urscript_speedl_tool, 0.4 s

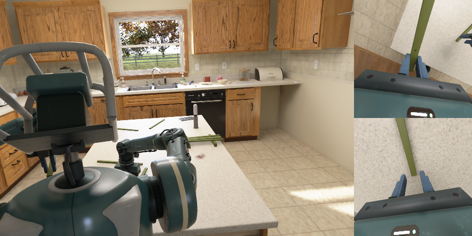R -255 609 1029, 0 100 0, 99 0 -13, 36. L -496 397 833, -5 98 16, 95 0 32, 17. Base. Camera 662, -1 26 97, 100 5 0

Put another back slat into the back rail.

speedl(in_tool([0.003, 0.001, 0.070, 0.00, 0.00, 0.00]), a=5) # right
rq_move(172) # right
speedl(in_tool([0.000, 0.000, 0.000, 0.00, 0.00, 0.00]), a=5) # left
rq_move(255) # left
set_base([0.000, 0.000, 0.000])
